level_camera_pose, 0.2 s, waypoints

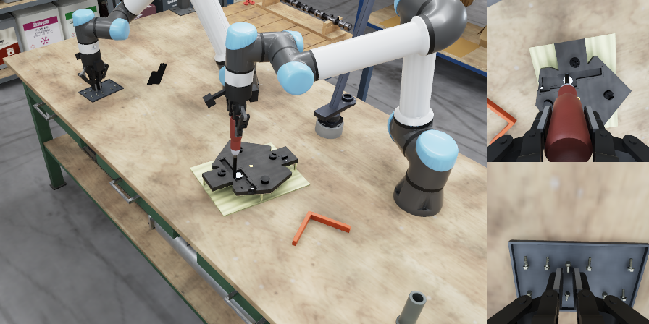R -538 1033 1678, 2 100 -2, 66 0 76, 11. L 13 814 1131, -1 100 1, -34 -2 94, 36. Camera 1063, 3 64 77, 100 -4 0
R365758669502600498566500576011 L503703533499600501466498594036

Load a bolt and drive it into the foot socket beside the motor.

R365758669502600498566500576008 L503704533499600501466498594027
